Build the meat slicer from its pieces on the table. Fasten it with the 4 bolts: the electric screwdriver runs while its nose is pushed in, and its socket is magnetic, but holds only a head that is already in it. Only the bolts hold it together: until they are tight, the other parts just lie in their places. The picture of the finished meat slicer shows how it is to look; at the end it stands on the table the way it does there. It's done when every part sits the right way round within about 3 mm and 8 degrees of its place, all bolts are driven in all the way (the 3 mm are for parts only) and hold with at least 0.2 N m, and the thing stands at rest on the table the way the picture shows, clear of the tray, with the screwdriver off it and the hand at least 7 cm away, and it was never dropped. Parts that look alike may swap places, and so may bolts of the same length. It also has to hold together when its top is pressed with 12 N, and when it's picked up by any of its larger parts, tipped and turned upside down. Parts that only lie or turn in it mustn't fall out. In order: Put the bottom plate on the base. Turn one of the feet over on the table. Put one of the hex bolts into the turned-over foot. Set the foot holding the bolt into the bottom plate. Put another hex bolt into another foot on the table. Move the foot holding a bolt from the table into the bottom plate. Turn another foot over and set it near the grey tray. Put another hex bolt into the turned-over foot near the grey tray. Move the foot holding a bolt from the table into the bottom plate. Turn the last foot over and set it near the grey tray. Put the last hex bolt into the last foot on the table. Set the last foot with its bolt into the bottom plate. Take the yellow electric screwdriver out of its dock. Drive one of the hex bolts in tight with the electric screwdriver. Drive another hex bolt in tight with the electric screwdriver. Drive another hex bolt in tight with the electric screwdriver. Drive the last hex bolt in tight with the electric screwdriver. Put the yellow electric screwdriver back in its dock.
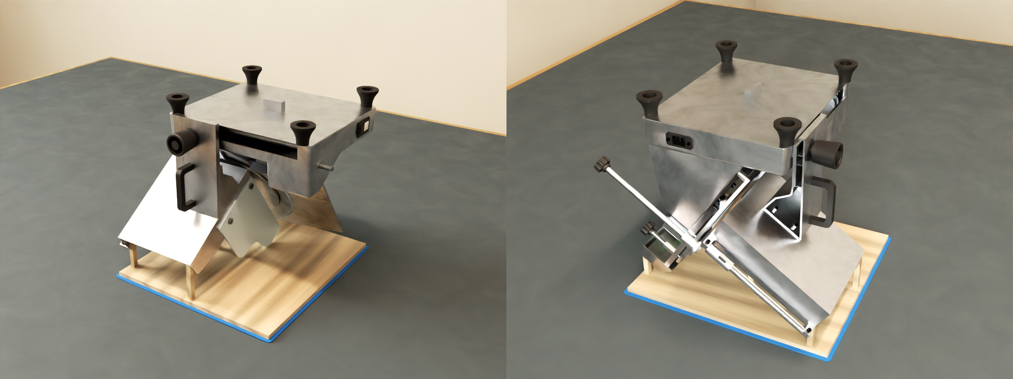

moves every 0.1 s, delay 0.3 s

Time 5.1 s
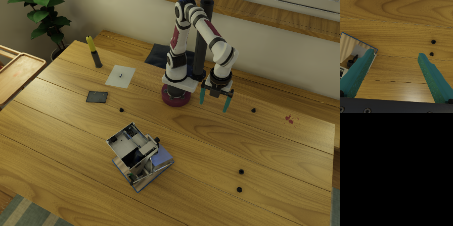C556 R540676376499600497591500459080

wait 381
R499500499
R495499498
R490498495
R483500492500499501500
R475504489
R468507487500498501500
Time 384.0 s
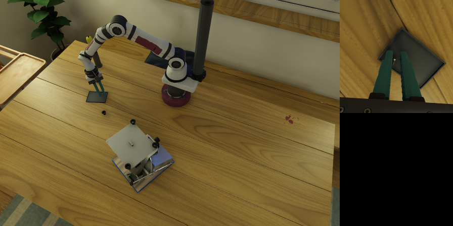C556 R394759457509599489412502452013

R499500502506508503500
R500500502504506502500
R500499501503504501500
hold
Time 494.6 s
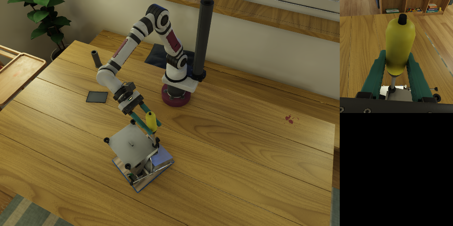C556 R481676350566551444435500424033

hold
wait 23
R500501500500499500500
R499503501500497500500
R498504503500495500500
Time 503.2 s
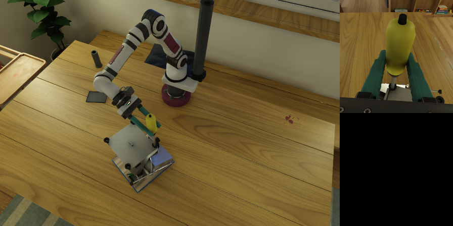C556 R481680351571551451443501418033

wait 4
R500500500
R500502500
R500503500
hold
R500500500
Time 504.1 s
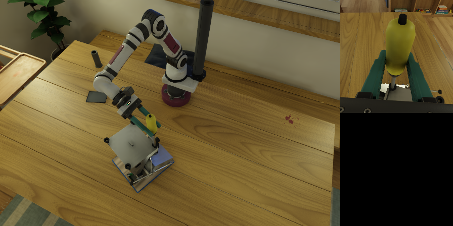C556 R481680351571551451443500418033

hold
R500500499
hold
hold
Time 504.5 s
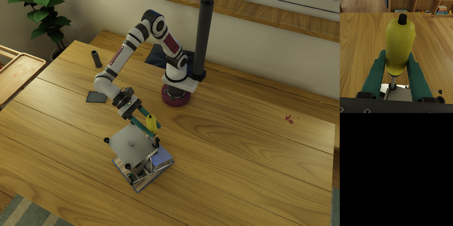C556 R481681350571550451443500418033

R500500500
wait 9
R500501500
R500502500
hold
R500502500
hold
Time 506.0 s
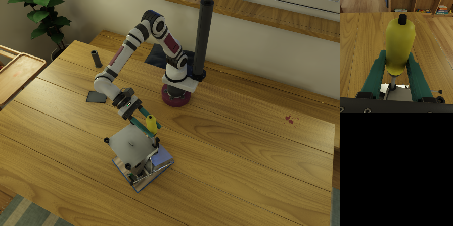C556 R481681350571551451443501418033

R500502500
R500503499
hold
hold
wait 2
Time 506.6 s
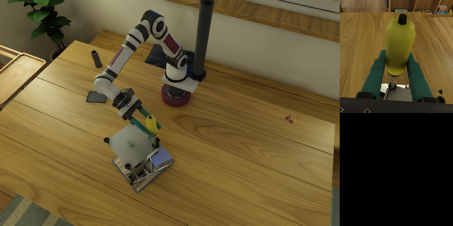C556 R481682350571551451443501418033

hold
hold
R500503500
hold
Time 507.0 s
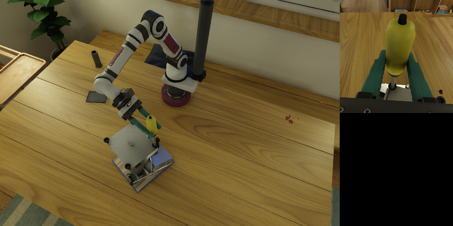C556 R481682350571551451443501418033

hold
hold
hold
hold
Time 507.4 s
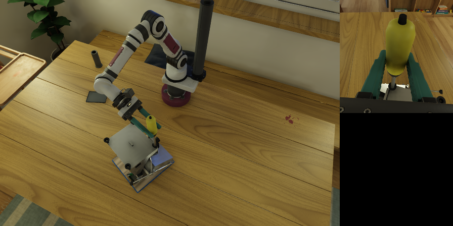C556 R481682350571551451443501418033

hold
R500503500
hold
hold
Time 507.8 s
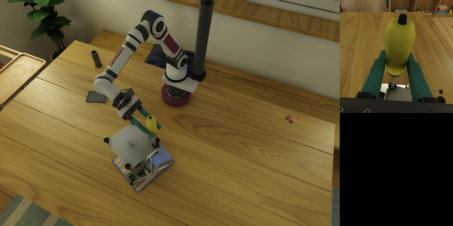C556 R481682350571551451443501418033

hold
hold
R500503499
hold
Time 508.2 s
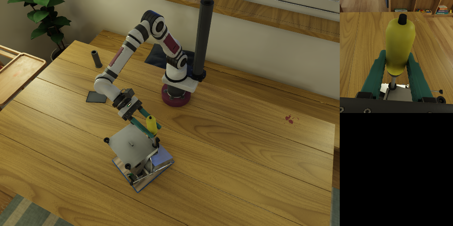C556 R481682350571551451443501418033

hold
hold
hold
R500503500
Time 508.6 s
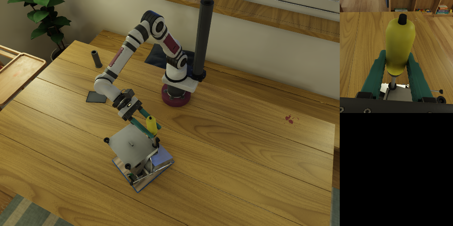C556 R481682350571551451443501418033

hold
hold
hold
hold
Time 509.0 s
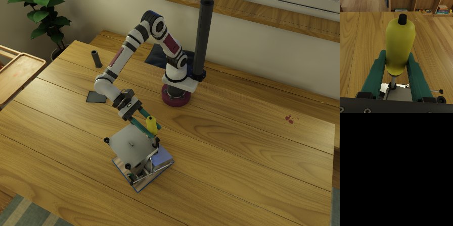C556 R481683350571551451443501418033

hold
R500503499
hold
R500503500
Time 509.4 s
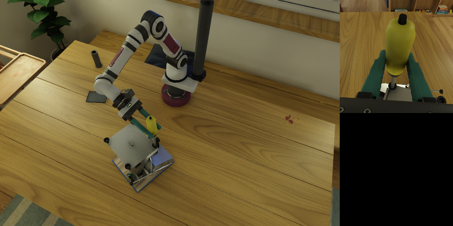C556 R481683350571551451443501418033

hold
hold
hold
hold
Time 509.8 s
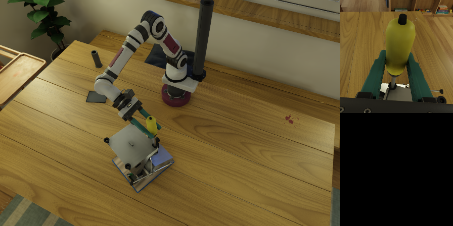C556 R481683350571551451443501418033

R500503499
hold
hold
R500503500
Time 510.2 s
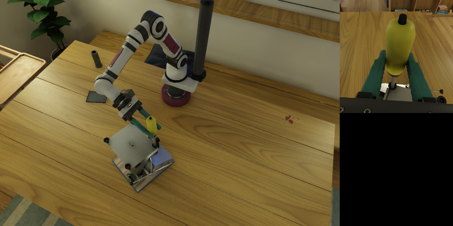C556 R481683350571551451443501418033

hold
hold
R500503499500500500500
hold
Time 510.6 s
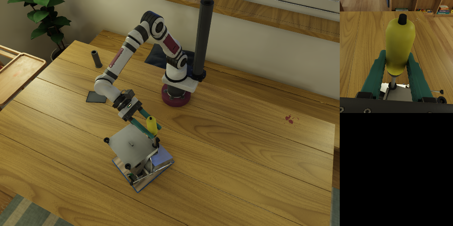C556 R481683350571551452444501417033

hold
R500502500
hold
hold
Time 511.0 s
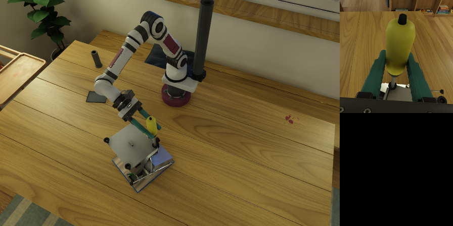C556 R481683350571551452443501418033

R500498499
R500492499
R500491500
R499492500
R499494500
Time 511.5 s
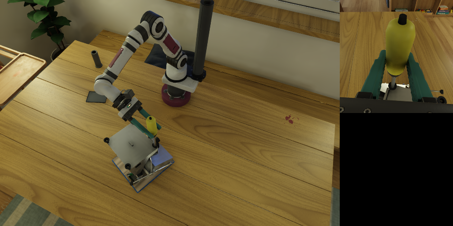C556 R481683350571551452443501418033

R500494500
R500493500
R500492500
R500492500
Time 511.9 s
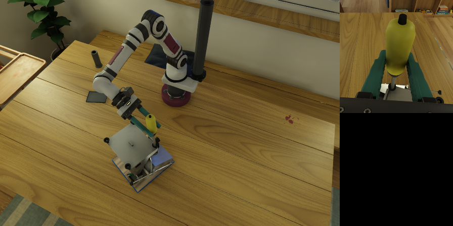C556 R481680350571551452443501418033

R500493500
R502495499
R503498498
R503499498
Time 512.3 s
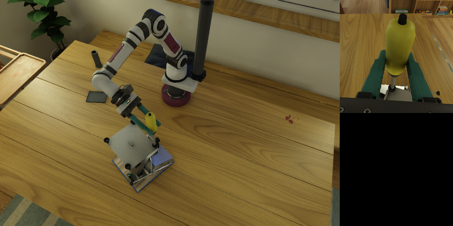C556 R481677350571551451443501418033

hold
hold
hold
hold
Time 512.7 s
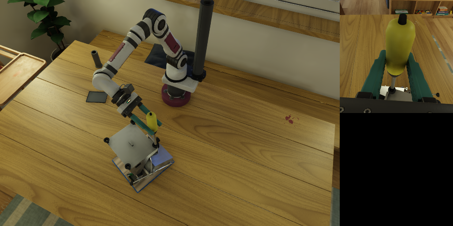C556 R482675349571551452443501418033

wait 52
R499497500
R498494498500501500500
R495491494500502500500
R489489489500504501500
R483491484500507501500
R477494478500509501500
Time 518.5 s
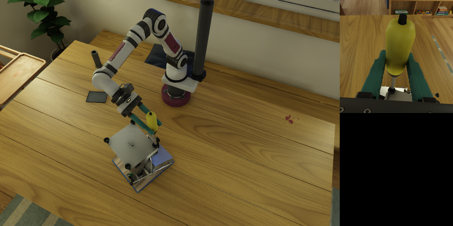C556 R482675349571551451443501418033

R472495473499510500500
R469497471499512500500
R468500472499513500500
R469502475499512500500
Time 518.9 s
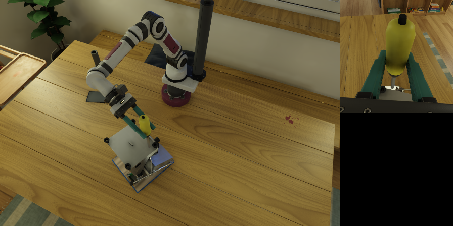C556 R476671344567552447438501422033

R473505480498511500500
R479508485498509500500
R487510490499506500500
R493509495
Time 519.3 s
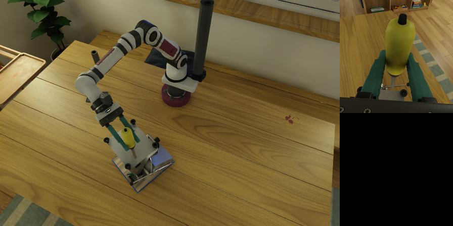C556 R462671331557552436425501434033

R497507498500501500500
hold
hold
hold
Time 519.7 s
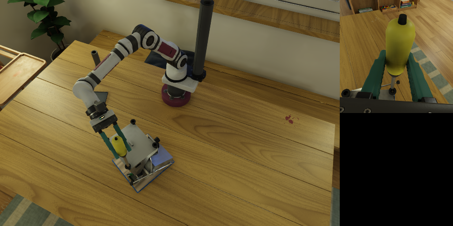C556 R455675326551551431419500441033

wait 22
R499501501
R498503502
R498504502
R499505502
